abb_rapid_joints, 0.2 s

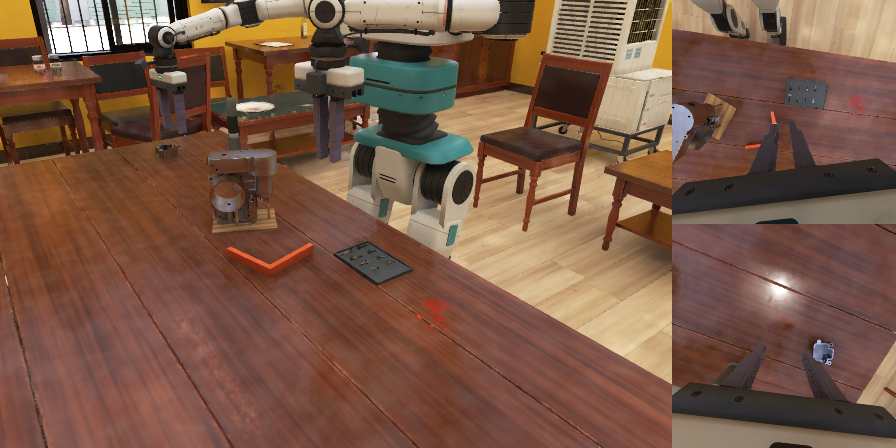R joints 68 74 -78 76 -94 80 -1, 444 -540 123, -1 0 -100, 7 -100 0, 69. L joints 94 40 -93 93 -87 90 -120, 497 201 232, -1 0 -100, -13 99 0, 21. Torso joints 409. Base. Camera 1152 904 553, -62 -65 -44, -72 69 1
T_ROB_R: MoveAbsJ [67.7,73.5,-77.7,76.3,-93.8,80.0,-1.4], vmax, fine, tool0;
T_ROB_R: g_MoveTo 68.9;
T_ROB_L: MoveAbsJ [94.3,40.3,-92.9,92.9,-86.7,90.0,-120.1], vmax, fine, tool0;
T_ROB_L: g_MoveTo 21.0;
Set_torso [408.6];
Set_base [0.0,0.0,0.0];

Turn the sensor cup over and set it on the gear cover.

T_ROB_R: MoveAbsJ [65.9,73.8,-77.4,68.1,-92.5,77.6,-13.5], vmax, fine, tool0;
T_ROB_L: MoveAbsJ [94.3,40.3,-92.9,92.8,-86.7,90.0,-120.1], vmax, fine, tool0;
